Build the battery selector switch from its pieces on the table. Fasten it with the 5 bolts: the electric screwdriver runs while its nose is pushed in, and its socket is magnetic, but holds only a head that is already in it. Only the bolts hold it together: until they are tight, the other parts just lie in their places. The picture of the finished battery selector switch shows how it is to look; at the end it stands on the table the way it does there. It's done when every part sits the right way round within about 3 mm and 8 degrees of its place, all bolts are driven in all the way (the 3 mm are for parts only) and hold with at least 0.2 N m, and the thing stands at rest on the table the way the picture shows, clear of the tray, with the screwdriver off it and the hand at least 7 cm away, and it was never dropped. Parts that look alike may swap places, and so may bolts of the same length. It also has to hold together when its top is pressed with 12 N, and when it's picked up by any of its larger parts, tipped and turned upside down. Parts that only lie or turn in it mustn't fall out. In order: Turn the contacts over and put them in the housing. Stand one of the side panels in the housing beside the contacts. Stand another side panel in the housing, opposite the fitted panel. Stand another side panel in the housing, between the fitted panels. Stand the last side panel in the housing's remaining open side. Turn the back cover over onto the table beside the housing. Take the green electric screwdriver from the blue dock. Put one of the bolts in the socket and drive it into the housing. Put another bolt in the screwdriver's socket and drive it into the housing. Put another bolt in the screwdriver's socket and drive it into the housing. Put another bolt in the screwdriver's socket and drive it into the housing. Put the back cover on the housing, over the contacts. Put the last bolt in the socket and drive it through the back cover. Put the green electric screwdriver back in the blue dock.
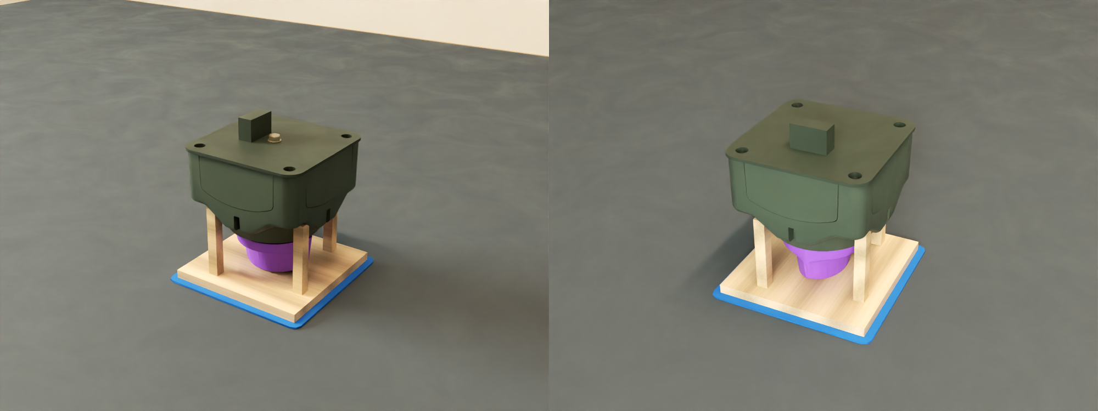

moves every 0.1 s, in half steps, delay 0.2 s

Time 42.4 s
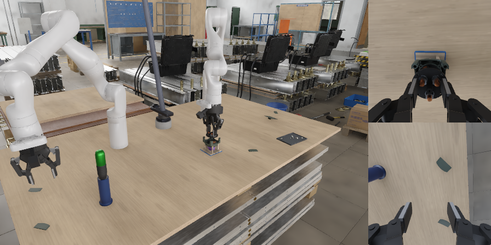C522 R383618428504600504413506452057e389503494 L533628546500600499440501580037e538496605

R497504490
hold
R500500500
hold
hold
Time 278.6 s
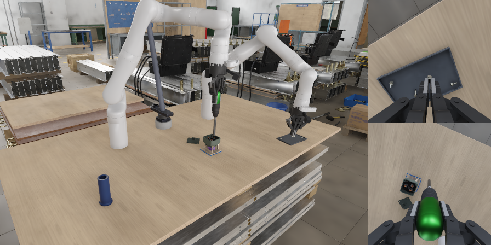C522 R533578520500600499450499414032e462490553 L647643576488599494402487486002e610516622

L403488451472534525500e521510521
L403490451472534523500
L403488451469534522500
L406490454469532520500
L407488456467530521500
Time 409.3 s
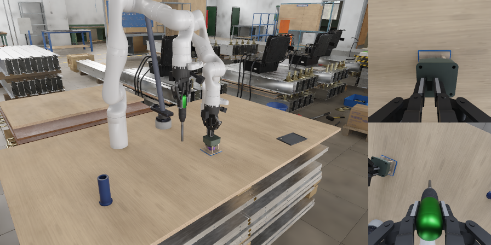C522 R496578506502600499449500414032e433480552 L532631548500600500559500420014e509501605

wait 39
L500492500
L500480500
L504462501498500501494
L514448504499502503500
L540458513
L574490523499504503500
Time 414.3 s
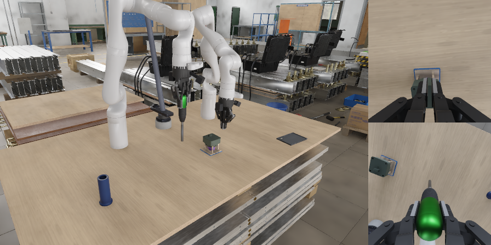C522 R496578506502600499449500414032e433480552 L551624554497600499555501417006e523495609

L608520529497506505500
L606522530497506505500
L603522529497508505500
L603520529497508503500e574520481
L605518528497506503500
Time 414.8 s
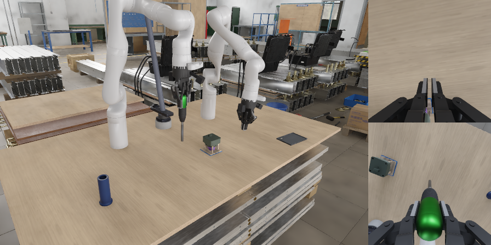C522 R496578506502600499449500414032e433480552 L577628562492600497550501414006e543496605

L608518529497506503500
L606518532497508505500
L602520531497508505500
L605520528497506503500
L599522528497506503500
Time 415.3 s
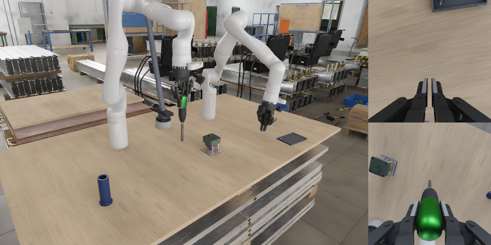C522 R496578506502600499449500414032e433480552 L605633570488599495544501410006e565502601

L591526528497506505500
L565530522497504503500
L533532511
L507524502
hold
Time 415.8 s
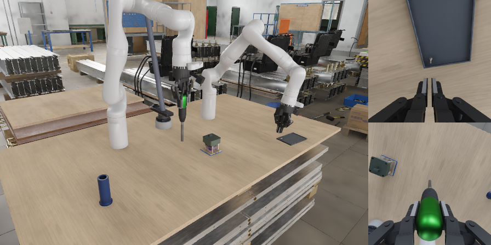C522 R496578506502600499449500414032e433480552 L630640578484599494538501408006e587512602

hold
L499498498
hold
hold
hold
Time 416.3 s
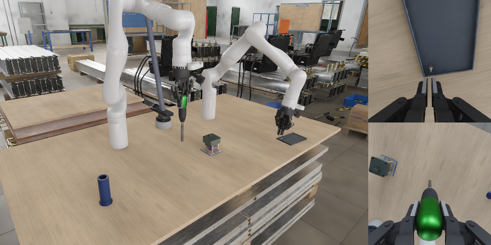C522 R497578506502600499449500414032e433480552 L633644579484598493538500408006e588513601

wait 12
L500502500
L499508498500504500500
L499516498500510500500
L499518498500510500500
L501516502
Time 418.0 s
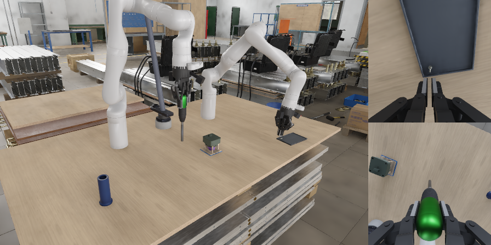C522 R496578506502600499449500414032e433480552 L632645579484599494536500407006e588513601

L503514501500502500500
L505514503
L508508500
L513502500
L517500501
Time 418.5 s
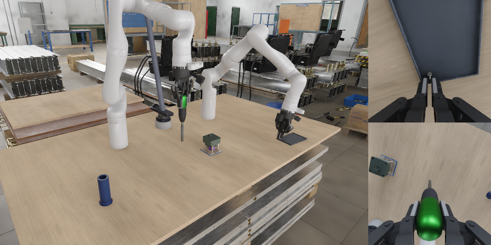C522 R496578506502600499449500414032e433480552 L633649579484599494532500405006e591516600

L520502502
L521502500
L518500498
L508490500503500491500
L499480498507500481500
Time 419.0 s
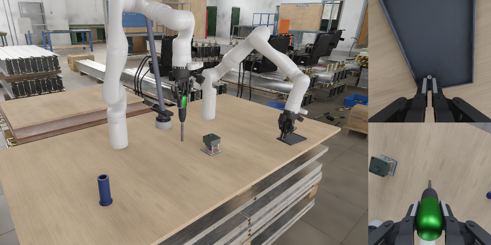C522 R496578506502600499449500414032e433480552 L638649579484599494532500405006e593518600

L492474494506500479500
L496480499505500482500
L496488499503500489500
hold
L500500500502500499500
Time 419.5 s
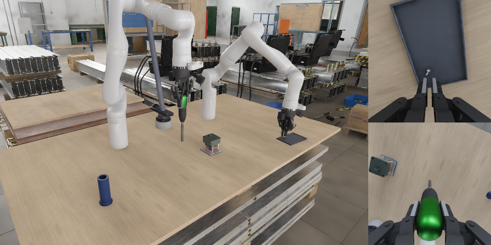C522 R497578506502600499450500414032e433480552 L638645579498600498533499405006e584513598

hold
hold
hold
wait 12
L501502502501506504500
L501504502500512508500
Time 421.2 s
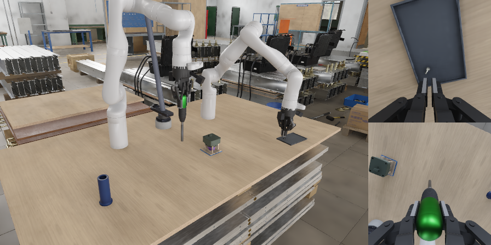C522 R496578506502600499449500414032e433480552 L637644578498600499533500405006e582513597

L502506506500520515500
L502506506500526519500
L504506507498528521500
L502508506496528522500
L502508506496526522500
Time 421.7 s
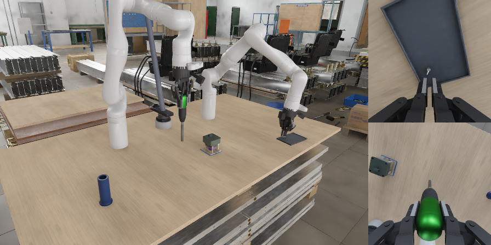C522 R496578506502600499449500414032e433480552 L638645579489599500519503402006e589516599

L502508506496526522500
L501508504497520516500
L503510501497512509500
L499512498498506507500
L501514502499502503500
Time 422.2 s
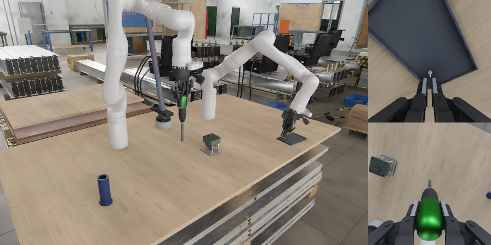C522 R496578506502600499449500414032e433480552 L638647581472596502495501400006e602524602

L504508501500500494500e487496492
L508504500499500484500
L508506498498500473500e447466483
L506508500496500468500e430462476
L503508501497500470500
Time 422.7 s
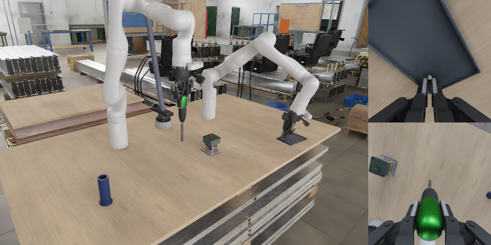C522 R496578506502600499449500414032e433480552 L639649581474597502492500400006e601524601

L503508501499500475500e456472493
L504506501500500485500
L506504500500500494500
L509504501
L508502500
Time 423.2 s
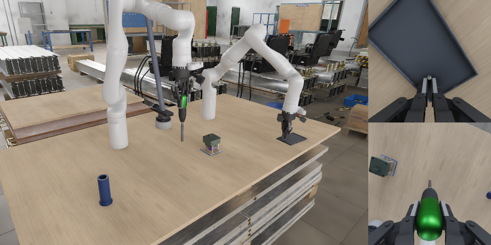C522 R497578506502600499449500414032e433480552 L639650581498600500492499400006e587516598

L506502500
hold
hold
L500502500500500500495
hold
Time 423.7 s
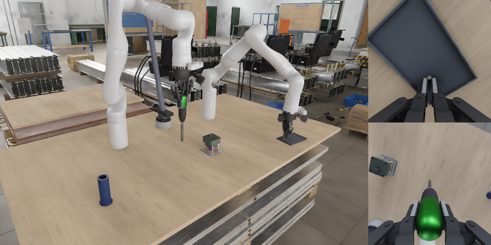C522 R496578506502600499449500414032e433480552 L641650580499600500492500400006e588516598

hold
hold
hold
hold
hold
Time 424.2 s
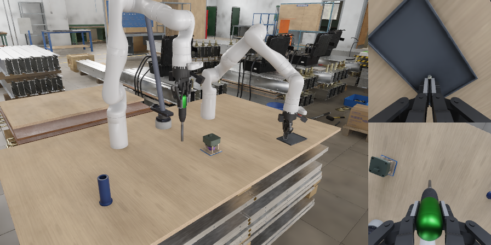C522 R496578506502600499449500414032e433480552 L641650581499600500492500400002e588516598

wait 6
L500492500
L497480499501502502500
L486468490497512505500
L468468478493526511500
L456478474488538514500
L449486472486544517500
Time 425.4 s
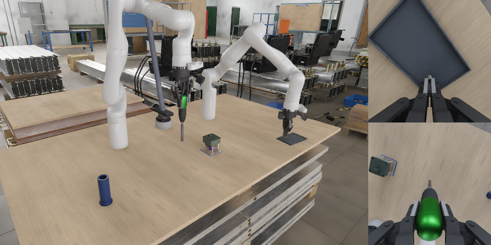C522 R496578506502600499449500414032e433480552 L639646579496600499486498401002e587514599

L444490469484546517500
L445490465480546517500
L446490467478546515500
L446492469478546515500
L446490467477544513500
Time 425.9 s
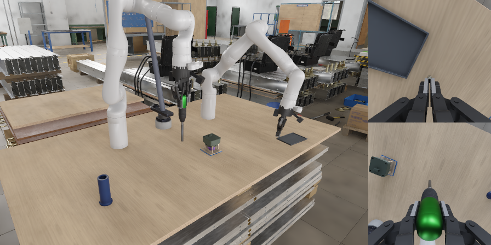C522 R497578506502600499449500414032e433480552 L625642571480597489449480416002e591510607

L446490469474544512500
L446492469473544513500
L446492469472542511500
L446492467472540511500
L444490467469540510500
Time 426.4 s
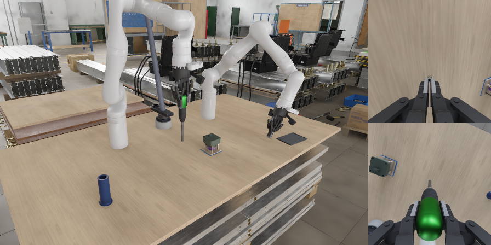C522 R496578506502600499449500414032e433480552 L611639562463591480424458451002e598510614

L447492470467540508500
L447492472464540507500
L449492470464538507500
L448490468464536507500e530522509
L446490469462534506500
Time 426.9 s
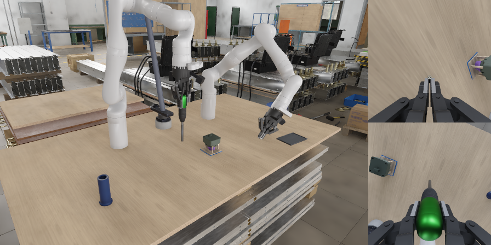C522 R496578506502600499449500414032e433480552 L597637554449581471416445496002e606514619

L446488469461534504500
R509498501 L446490469459532504500
R521500506501500497500 L446490469459532504500
R542504512504500492500 L447492470459530502500
R560506519507500487500 L446492469456528501500
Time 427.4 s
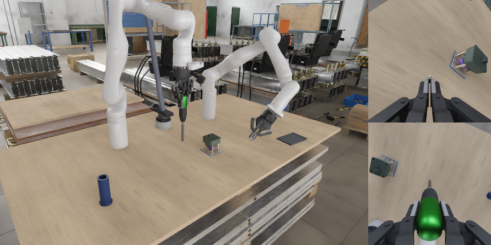C522 R498578506503600499449501414032e434480552 L582634545436567463424450541002e614520622

R579508524509500482500 L446492469454526502500
R587512525509500481500e536510495 L446492469454526502500
R592512526509500482500 L446492469454524500500
R595510529511500482500 L446492469454522500500
R589512529509500481500 L444496469456518501500
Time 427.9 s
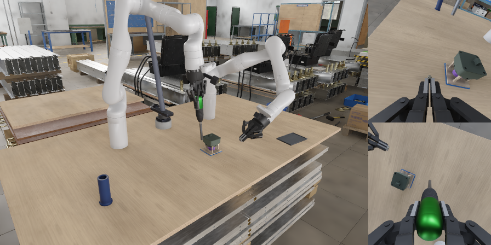C522 R516581512515599506450513414032e441482550 L568632536425551457440474575002e624533624

R574516523507500483500 L442498468462514499500
R553518515505500488500 L451504476477508499500
R526520504503500495500 L464506484
R508516500 L482508491498500501500
L492504496
